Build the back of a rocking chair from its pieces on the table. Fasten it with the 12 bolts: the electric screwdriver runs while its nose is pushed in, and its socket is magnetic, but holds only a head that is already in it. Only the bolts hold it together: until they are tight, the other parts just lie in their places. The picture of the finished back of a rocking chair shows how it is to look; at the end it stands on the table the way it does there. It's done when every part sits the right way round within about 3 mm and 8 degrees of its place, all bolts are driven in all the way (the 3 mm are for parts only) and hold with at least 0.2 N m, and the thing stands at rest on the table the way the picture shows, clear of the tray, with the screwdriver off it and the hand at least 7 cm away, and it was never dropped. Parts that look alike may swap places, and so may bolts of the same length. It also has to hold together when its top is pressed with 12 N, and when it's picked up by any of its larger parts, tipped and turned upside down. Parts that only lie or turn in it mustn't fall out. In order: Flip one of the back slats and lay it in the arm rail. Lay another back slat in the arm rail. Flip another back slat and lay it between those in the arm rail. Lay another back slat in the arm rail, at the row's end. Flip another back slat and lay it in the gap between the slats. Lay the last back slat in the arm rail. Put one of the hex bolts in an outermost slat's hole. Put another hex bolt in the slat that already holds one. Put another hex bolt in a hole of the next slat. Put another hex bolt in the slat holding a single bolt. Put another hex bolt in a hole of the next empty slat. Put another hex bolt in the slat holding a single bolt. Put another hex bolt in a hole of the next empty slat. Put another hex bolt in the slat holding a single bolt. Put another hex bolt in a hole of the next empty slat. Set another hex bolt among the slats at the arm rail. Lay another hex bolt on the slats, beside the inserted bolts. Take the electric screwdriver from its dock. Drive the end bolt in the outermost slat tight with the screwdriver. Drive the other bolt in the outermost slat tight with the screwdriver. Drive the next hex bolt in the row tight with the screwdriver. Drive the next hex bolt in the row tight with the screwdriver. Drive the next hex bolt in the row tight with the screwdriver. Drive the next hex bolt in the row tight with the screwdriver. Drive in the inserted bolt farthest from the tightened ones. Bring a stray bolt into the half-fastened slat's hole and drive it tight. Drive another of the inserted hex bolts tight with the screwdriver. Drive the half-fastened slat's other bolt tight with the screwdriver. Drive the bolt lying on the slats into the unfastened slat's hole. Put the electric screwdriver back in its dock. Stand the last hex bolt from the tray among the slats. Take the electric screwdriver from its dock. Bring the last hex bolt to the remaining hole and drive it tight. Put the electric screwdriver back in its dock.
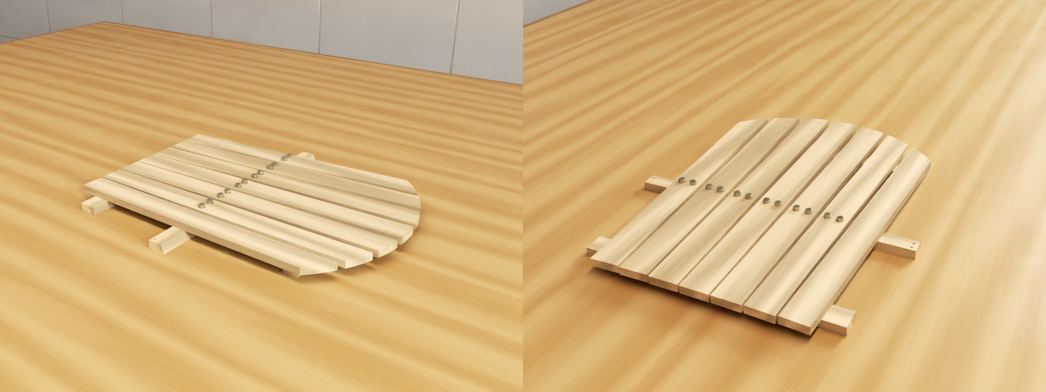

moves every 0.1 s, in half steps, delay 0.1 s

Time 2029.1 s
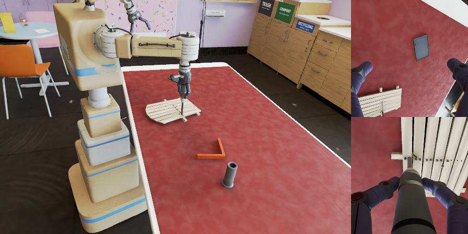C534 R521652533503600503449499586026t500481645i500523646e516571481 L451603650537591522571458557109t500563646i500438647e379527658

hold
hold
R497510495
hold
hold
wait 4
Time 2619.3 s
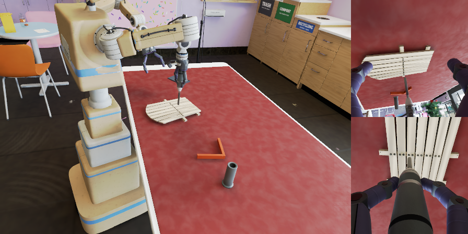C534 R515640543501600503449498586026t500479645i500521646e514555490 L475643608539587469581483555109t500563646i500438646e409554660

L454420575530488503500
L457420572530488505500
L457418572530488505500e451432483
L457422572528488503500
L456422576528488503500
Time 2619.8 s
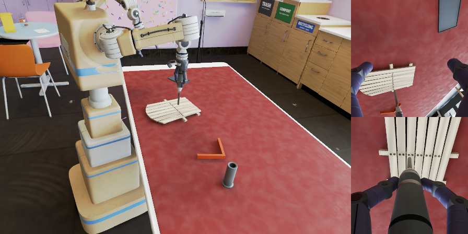C534 R515640543501600503449498586026t500479645i500521646e514555490 L464623629540592496576470558109t500564646i500438646e394537659

L460428568526490503500
L464436559524490504500
L473454541519492505500e484470482
L483470525514494503500
L491484510
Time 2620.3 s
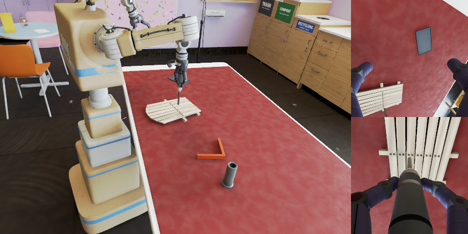C534 R515640543501600503449498586026t500479645i500521646e514555490 L455606646538591519571459557109t500564646i500438646e382528656

hold
L498496500
hold
hold
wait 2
B499496498
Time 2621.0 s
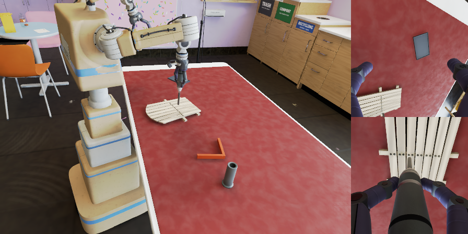C534 R515640543501600503449498586026t500479645i500521646e514555490 L454604648537590522571458557109t500564646i500438646e381526655

B497486495
B494473490
B491461486
B489452482
B487445480
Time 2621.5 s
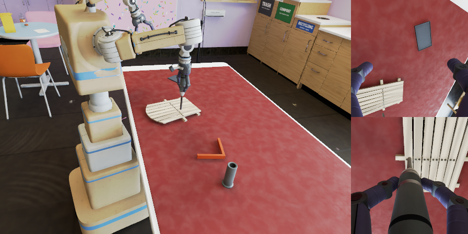C534 R519640527501600503452498588026t500479645i500521646e516555476 L461604633537590521573458554109t500563646i500438646e388526645

B487441478
B487442478
B487445479
B488450482
B491460485
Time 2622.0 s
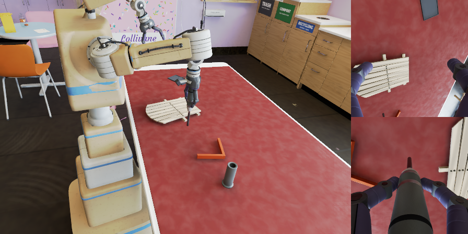C534 R527640489501600503459498591026t500479645i500521646e519555440 L477604599539591518577458549109t500564646i500438646e405526617

B494471489
B497485495
B498491497
B498485495
B498473491
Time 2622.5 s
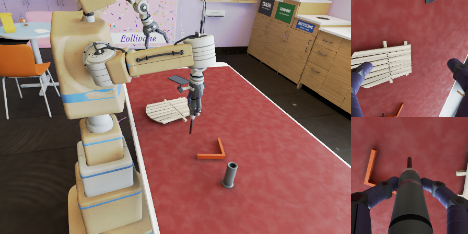C534 R529640475501600502462498592026t500479645i500521646e520555423 L482605587539591517578458547109t500564646i500438646e411527604

B497460487
B496449483
L500496492 B495442480
Ri500464482 B494440479
B494440479
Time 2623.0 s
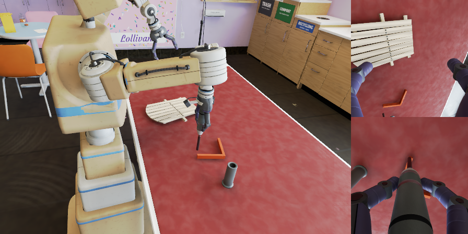C534 R536641443501600503467498595026t500479645i500521646e523555395 L496604557540590515581458541109t500564646i500438646e425526582

B495442480
B496450483
B496460487
B497473491
B499487496
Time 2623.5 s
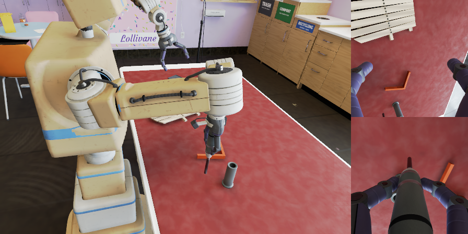C534 R540641410501600503473498596026t500479645i500521646e525555362 L508604527541590512583458536109t500563646i500438646e439526555

hold
hold
hold
hold
hold
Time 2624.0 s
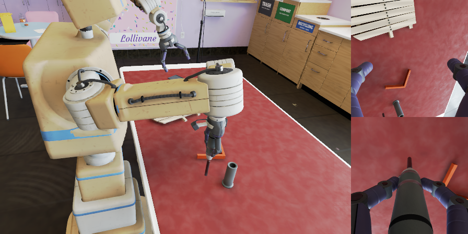C534 R540640409502600502474498596026t500479645i500521646e525555358 L508605526541590512583458536109t500563646i500438646e440526552

hold
hold
hold
hold
hold
hold
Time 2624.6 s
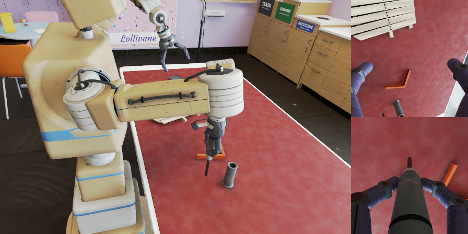C534 R540640409502600502474498596026t500479645i500521646e525555358 L508605526541590512583458536109t500563646i500438646e440526552

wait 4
R500490498
R504478499e496480507
R512458501e488456514
R524436504e480432522
R534424504498500500500e476428531
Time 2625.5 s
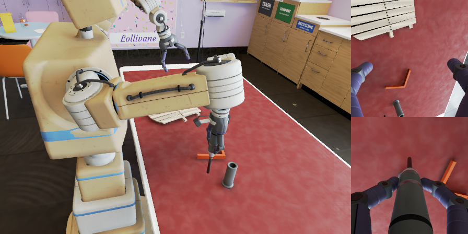C534 R543635409501600502474498596026t500479645i500521646e524551359 L508605526541590512583458536109t500564646i500438646e440526552

R542426505
R550442506
R560464507500500500500
R561488505
R556500506
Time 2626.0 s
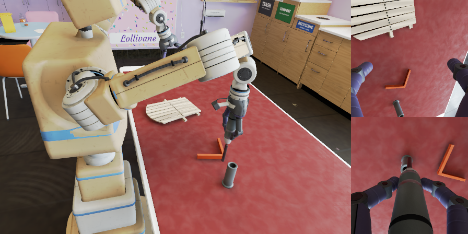C534 R556621411501600502474499596026t500479645i500521646e520539368 L508605526541590512583458536109t500563646i500438646e441526552

R544502505
R531500502
R516498500
R505498497
hold
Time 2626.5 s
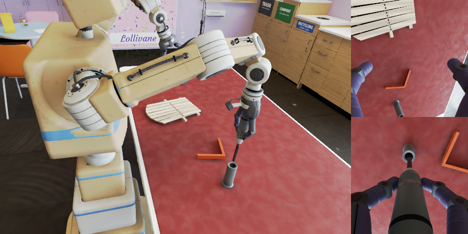C534 R566622412501600501474499596026t500479645i500521646e520543379 L508605526541590512583458536109t500563646i500438646e440526552

hold
hold
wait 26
R497500497
R497506497
R497514497
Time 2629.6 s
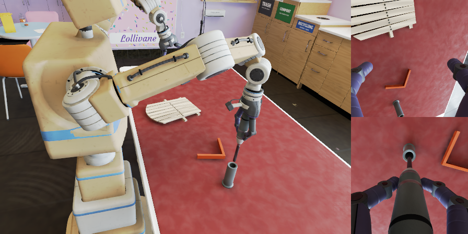C534 R566623412501600501474499596026t500479645i500521646e520543378 L508605526541590512583458536109t500563646i500438646e440526552

R495520497
R495530497
R497536497500500500500
R497542497
R497548497
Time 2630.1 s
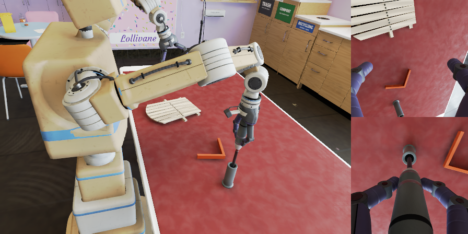C534 R566630412501600501474499596026t500479645i500521646e522548377 L508605526541590512583458536109t500563646i500438646e440526552

R495556495
R495558495
R495558497
R497550497
R496534499
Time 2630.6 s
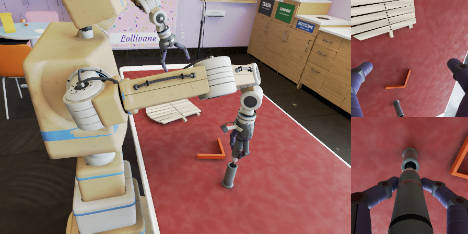C534 R565646412501600501474499596026t500479645i500521646e525557377 L508605526541590512583458536109t500564646i500438646e440526552

R496522499
R496508499
hold
hold
hold
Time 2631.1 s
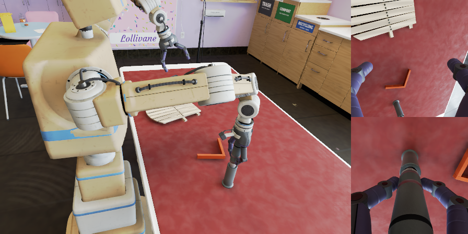C534 R565652412501600501474499596026t500479645i500521646e525561377 L508605526541590512583458536109t500564646i500438646e440526552

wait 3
R496498499
R496502499
R497504497
R497504497
R499504498
R499506498
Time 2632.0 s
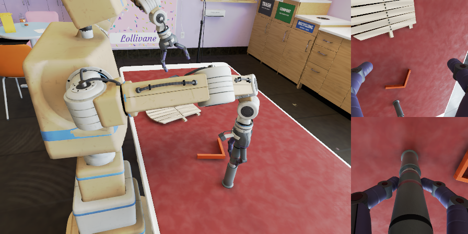C534 R565653412501600501474499596026t500479645i500521646e525562377 L508605526541590512583458536109t500564646i500438646e440526552

R497496497
hold
hold
hold
hold
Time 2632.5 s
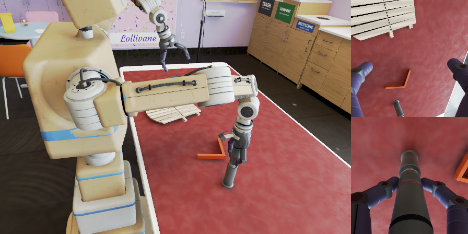C534 R565654412501600501474499596026t500479645i500521646e525562377 L508605526541590512583458536109t500563646i500438646e440526552

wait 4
R499498498t500517493i500475490
Rt500504499i500494499
Rt500498500i500501500
Rt500497500i500503500
Rt500494500i500506500
Rt500481500i500518500
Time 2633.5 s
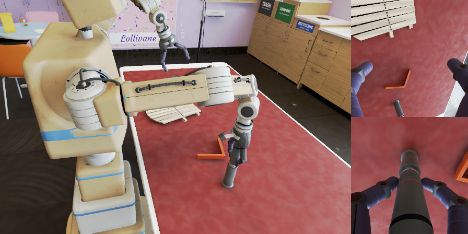C534 R566654412501600501474499596031t500477645i500524646e525562378 L508605526541590512583458536109t500564646i500438646e440526552

Rt500484501
Ri500511500
hold
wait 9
R497496497
R497492497
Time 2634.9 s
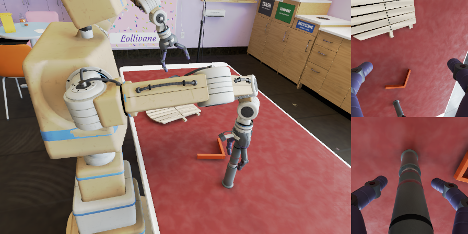C534 R566654412501600501474499596064t500460646i500540647e525562378 L508605526541590512583458536109t500564646i500438646e440526552

R497480497
R497466497
R497450497
R497434497
R495420497
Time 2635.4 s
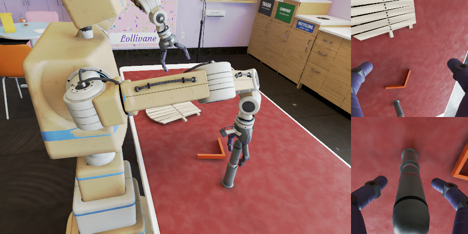C534 R566647412501600501474499596064t500460646i500540647e525558377 L508605526541590512583458536109t500563646i500438646e440526552

R493408496
R493408494
R496416493
R497438495
R497458497e486476523
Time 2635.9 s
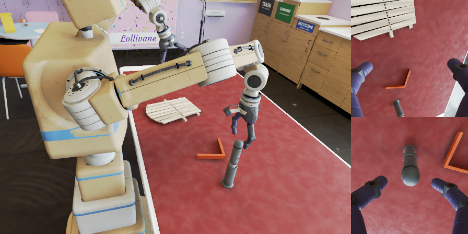C534 R565627412502600502474499596064t500460646i500540647e521545376 L508605526541590512583458536109t500564646i500438646e440526552

R497476497
hold
hold
hold
hold
